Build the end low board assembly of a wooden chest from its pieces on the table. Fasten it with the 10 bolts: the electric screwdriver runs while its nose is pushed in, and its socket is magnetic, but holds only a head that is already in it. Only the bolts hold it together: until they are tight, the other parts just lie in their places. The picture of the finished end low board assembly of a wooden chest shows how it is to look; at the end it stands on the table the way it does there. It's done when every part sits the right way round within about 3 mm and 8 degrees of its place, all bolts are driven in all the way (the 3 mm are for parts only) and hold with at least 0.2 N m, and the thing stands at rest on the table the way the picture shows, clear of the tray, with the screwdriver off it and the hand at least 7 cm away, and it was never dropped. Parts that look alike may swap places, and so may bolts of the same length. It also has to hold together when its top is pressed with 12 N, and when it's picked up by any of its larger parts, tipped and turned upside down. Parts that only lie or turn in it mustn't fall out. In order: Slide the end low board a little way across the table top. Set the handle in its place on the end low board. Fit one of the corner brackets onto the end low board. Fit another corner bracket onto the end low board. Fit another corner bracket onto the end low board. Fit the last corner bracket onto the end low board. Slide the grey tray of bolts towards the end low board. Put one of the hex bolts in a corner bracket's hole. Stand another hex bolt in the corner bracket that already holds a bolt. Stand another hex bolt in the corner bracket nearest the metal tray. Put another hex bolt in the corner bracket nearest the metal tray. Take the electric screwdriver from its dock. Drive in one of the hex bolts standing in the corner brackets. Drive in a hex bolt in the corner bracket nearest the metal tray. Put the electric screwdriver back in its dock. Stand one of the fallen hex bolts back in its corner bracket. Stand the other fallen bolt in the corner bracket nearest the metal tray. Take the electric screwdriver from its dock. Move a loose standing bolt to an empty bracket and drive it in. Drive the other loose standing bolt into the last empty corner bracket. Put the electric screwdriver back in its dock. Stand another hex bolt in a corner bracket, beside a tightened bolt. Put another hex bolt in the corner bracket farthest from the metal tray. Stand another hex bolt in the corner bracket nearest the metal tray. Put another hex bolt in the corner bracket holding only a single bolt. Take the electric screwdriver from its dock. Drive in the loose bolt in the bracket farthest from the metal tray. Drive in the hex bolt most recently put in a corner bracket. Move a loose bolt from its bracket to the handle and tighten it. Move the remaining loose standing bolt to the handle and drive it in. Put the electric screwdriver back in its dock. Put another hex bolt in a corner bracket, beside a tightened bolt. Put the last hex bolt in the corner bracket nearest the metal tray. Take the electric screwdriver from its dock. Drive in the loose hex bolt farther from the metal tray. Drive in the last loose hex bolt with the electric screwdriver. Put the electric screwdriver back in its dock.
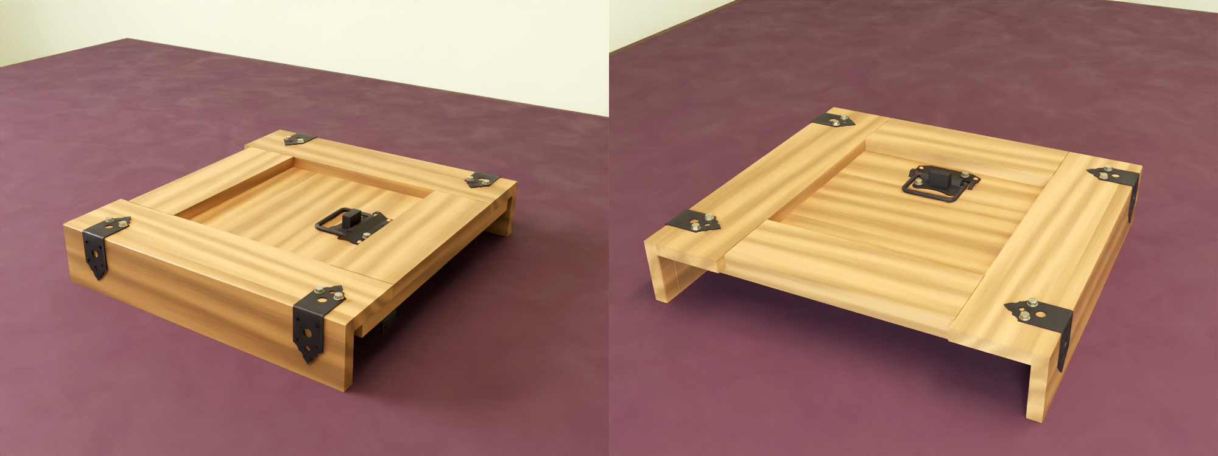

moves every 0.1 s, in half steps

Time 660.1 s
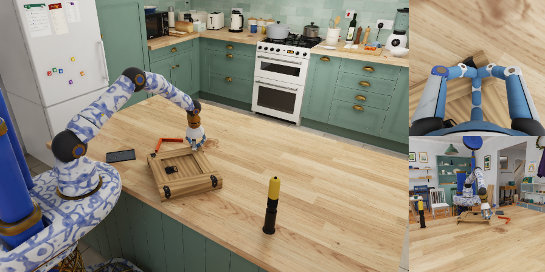C530 R493705577502598521582510443000t500492632i506503632m493504633e433594526

Rm504498497
R499502501
R499500499
hold
hold
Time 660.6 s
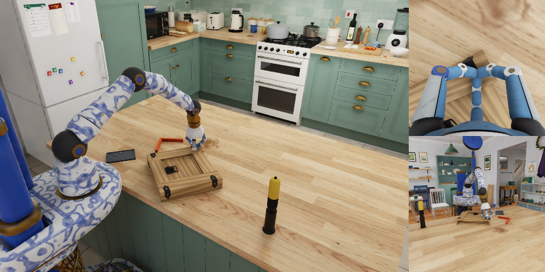C530 R493705577502598521582510443000t500492632i506503632m493504633e433594526

R500502497
hold
R500502500
hold
hold
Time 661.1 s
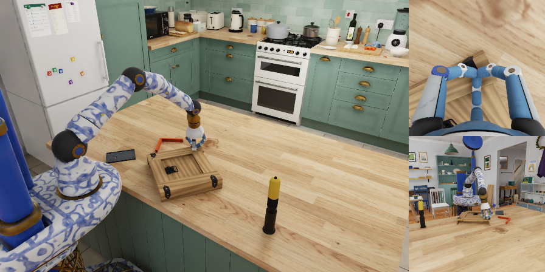C530 R493705576502598521582510443000t500492632i507503632m493504633e433594526

hold
hold
hold
Re510500490
Rt500501499i498499498m502499498
Rt500500501i499500500m500500501
